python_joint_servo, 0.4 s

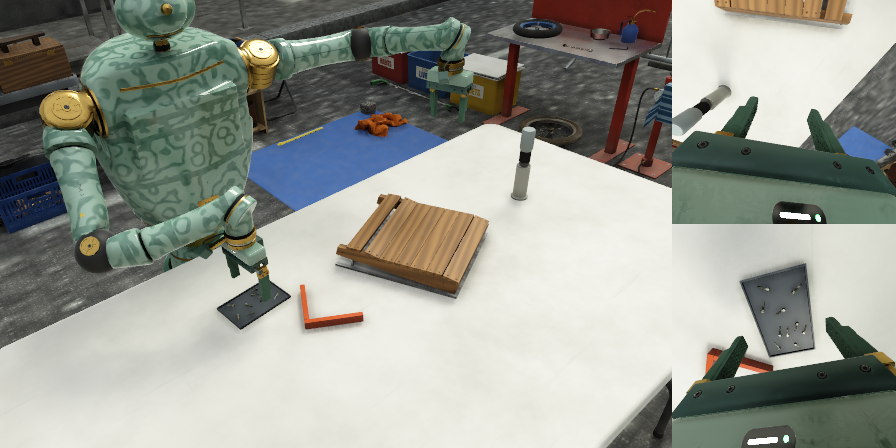R joints 58 18 -69 101 97 -127 21, 423 -48 63, 0 0 -100, -99 -10 0, 110. L joints 66 85 -45 78 130 -127 -36, 400 621 263, 0 -1 -100, -95 -30 0, 70. Torso joints 304. Base. Camera 1346 -452 893, -67 48 -57, 61 79 -6
right.servo_j([1.006, 0.312, -1.203, 1.759, 1.699, -2.209, 0.363])
right.gripper.move(0.110)
left.servo_j([1.154, 1.485, -0.785, 1.363, 2.277, -2.225, -0.620])
left.gripper.move(0.070)
torso.move(0.304)
base.move(0.000, 0.000, 0.000)

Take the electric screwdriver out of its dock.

right.servo_j([1.101, 0.326, -1.227, 1.806, 1.837, -2.259, 0.459])
left.servo_j([1.281, 1.399, -0.763, 1.030, 2.177, -2.342, -0.195])
